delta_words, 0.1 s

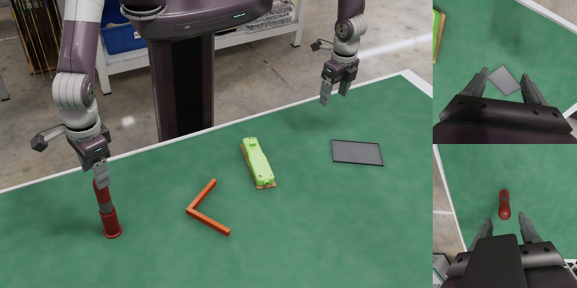R -259 700 629, 0 100 -1, 65 -1 -76, 58. L 353 766 1001, 0 100 0, 81 0 59, 70. Base. Camera 1682, 1 69 72, 100 -1 0

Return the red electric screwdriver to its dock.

done
